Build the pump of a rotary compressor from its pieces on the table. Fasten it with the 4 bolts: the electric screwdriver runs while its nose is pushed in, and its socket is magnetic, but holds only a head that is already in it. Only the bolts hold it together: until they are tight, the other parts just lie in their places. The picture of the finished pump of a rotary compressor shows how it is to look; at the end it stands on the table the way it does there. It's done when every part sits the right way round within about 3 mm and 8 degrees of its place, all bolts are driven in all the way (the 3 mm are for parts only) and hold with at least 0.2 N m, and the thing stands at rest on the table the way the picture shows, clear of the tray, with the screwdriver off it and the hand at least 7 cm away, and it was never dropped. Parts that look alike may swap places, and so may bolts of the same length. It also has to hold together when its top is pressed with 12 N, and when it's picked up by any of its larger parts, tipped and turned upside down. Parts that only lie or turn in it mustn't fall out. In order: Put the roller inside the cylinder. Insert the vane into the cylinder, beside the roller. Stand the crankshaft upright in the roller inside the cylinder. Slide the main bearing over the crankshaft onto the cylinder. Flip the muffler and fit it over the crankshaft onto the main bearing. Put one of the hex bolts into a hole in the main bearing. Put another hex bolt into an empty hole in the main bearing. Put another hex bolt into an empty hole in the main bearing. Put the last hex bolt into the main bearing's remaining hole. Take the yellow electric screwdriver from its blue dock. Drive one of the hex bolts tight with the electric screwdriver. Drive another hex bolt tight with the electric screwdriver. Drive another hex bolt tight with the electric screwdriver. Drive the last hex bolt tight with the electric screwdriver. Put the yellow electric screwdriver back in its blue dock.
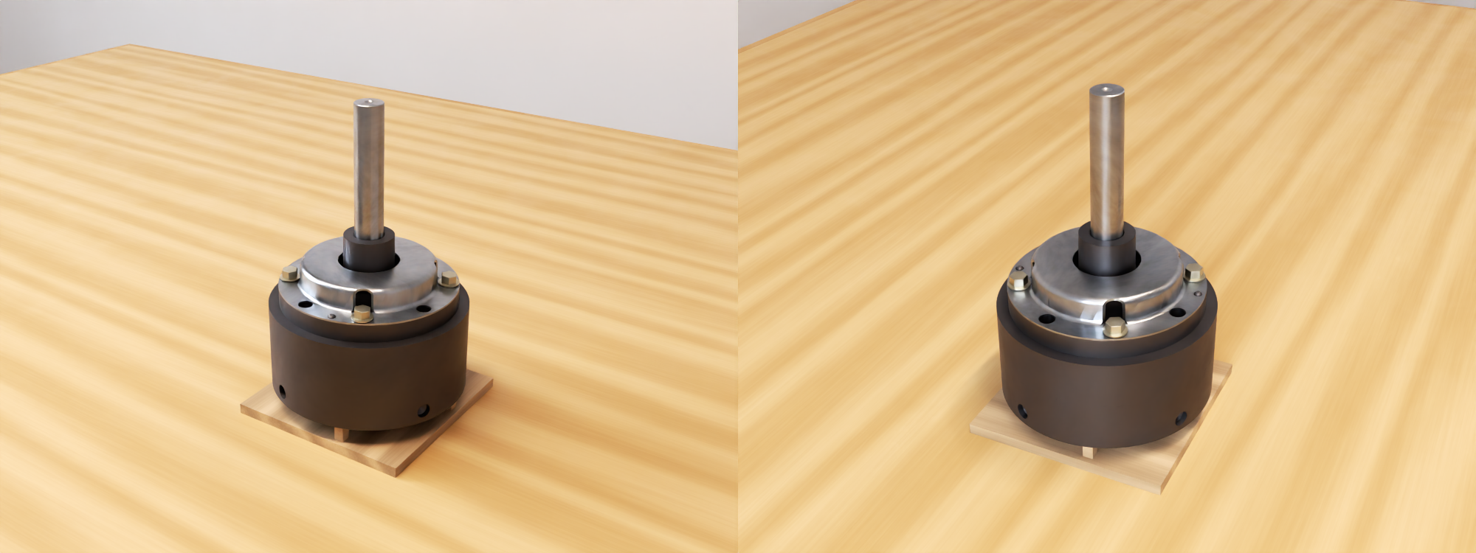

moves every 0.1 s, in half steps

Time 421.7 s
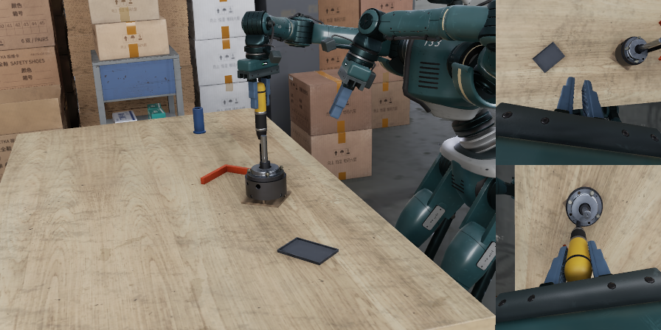C519 R507604669500600500428500431032e539565735 L546596603457590503503499600014e618543544

R486466491
R473474484
R466482472
R469490460
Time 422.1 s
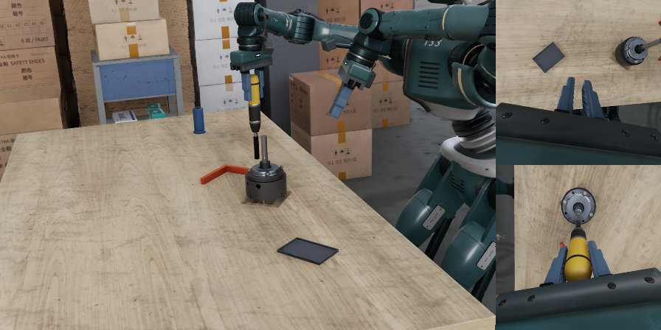C519 R502598666500600500428500431032e539562728 L547596603456590503503499600014e618543544

R476498459
R480502463
R487504473
R494506483
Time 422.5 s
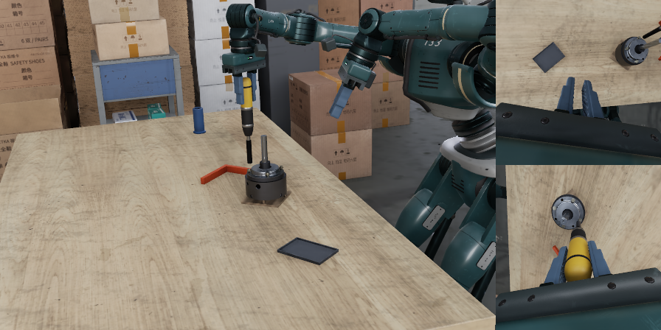C519 R498599658500600500428500431032e539561718 L547596603456590503503499600014e618543544

R499506493
R500504497
R500504500
hold
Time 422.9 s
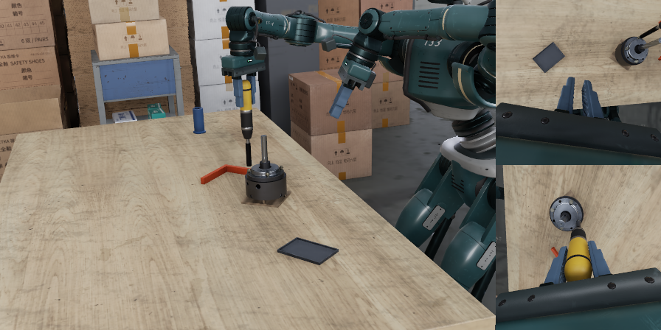C519 R497600657500600500428500431032e539562718 L547596603456590503503499600014e618543544

hold
R500498500
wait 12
R501500501
R501506501
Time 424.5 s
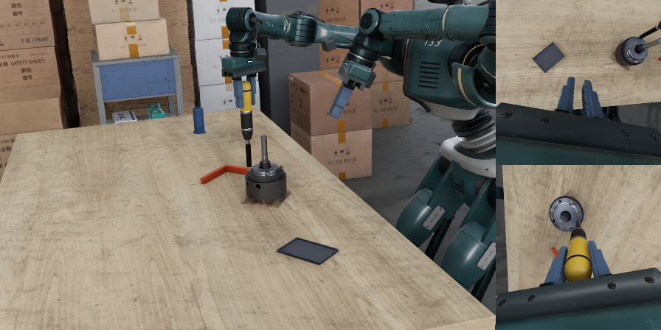C519 R497601657500600500428500431032e539562718 L547596603456590503503499600014e618543544

R500510500
R500512500
R500512500
R500514500
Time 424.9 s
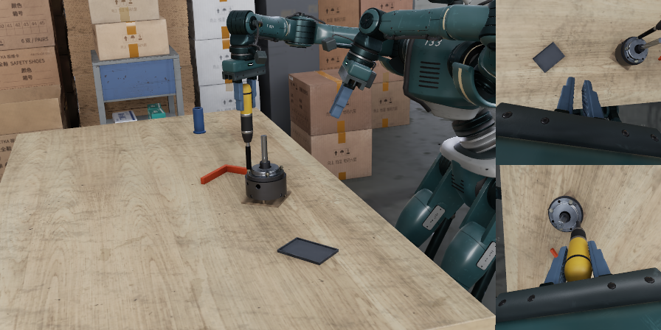C519 R497603657499600500428499431032e539563718 L547596603456590503503499600014e618543544

R500512500
R500512500
hold
R500512503
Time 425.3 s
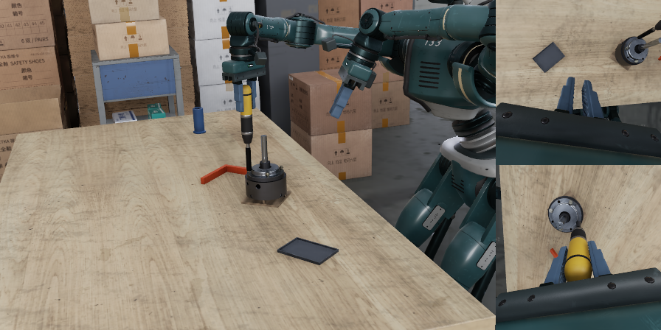C519 R497604657499600500428499431032e538563718 L547596603456590503503499600014e618543544

hold
R501508501
R501510501
R499512501
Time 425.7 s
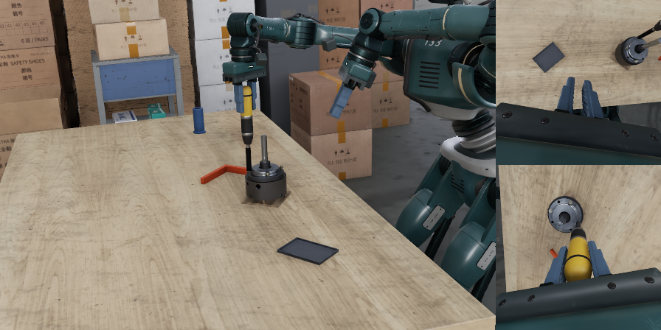C519 R497604657499600500428499431032e538564719 L547596603456590503503499600014e618543544

hold
R500512500
hold
R501512501
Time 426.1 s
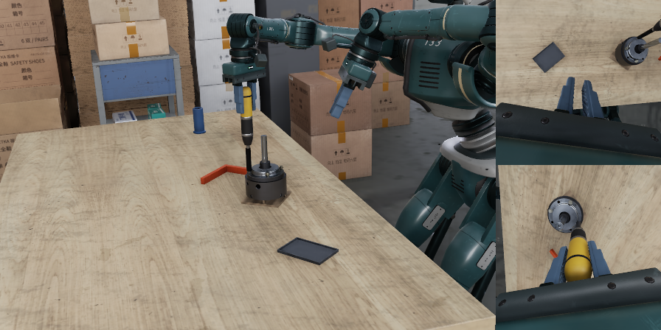C519 R497604657499600500428499431032e538564718 L547596603456590503503499600014e618543544

hold
R500512500
R500512500
hold
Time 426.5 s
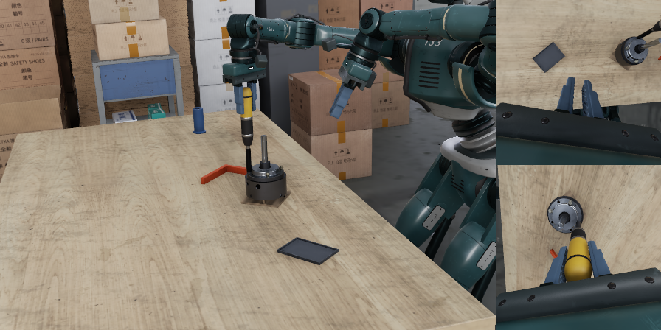C519 R497605657499600500428499431032e538564719 L547596603456590503503499600014e618543544

hold
R499512501
hold
R501512501
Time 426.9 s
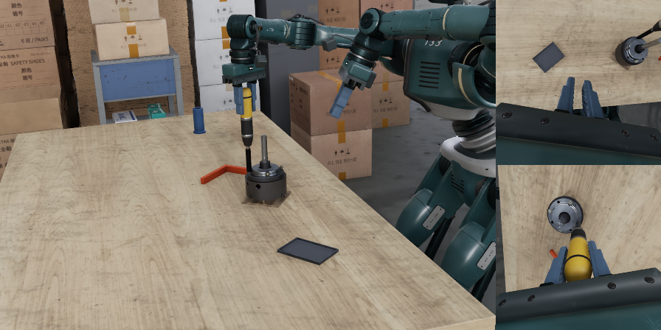C519 R497605657499600500428499431032e538564719 L547596603456590503503499600014e618543544

R501512501
hold
R499512501
R500512500
